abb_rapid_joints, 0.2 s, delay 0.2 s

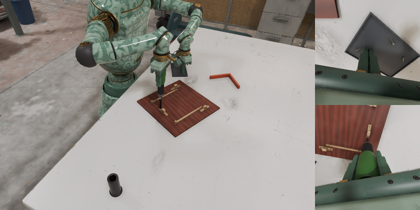R joints 116 67 -93 112 137 -118 86, 473 -331 187, -1 0 -100, -1 -100 0, 36. L joints 95 19 -100 104 107 -95 167, 448 37 15, 0 0 -100, -78 63 0, 2. Torso joints 217. Base. Camera 815 -1074 792, -32 66 -68, 90 44 0
T_ROB_R: MoveAbsJ [115.6,66.5,-92.8,112.1,137.4,-117.8,86.2], vmax, fine, tool0;
T_ROB_R: g_MoveTo 36.4;
T_ROB_L: MoveAbsJ [94.8,19.2,-100.1,104.3,107.4,-95.1,166.6], vmax, fine, tool0;
T_ROB_L: g_MoveTo 1.6;
Set_torso [216.5];
Set_base [0.0,0.0,0.0];

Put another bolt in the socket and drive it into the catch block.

T_ROB_R: MoveAbsJ [114.4,66.6,-92.8,112.4,135.9,-116.7,85.7], vmax, fine, tool0;
T_ROB_R: g_MoveTo 0.8;
T_ROB_L: MoveAbsJ [96.5,19.7,-97.0,105.6,111.2,-97.4,162.1], vmax, fine, tool0;
T_ROB_L: g_MoveTo 0.0;
Set_base [0.0,0.1,0.0];
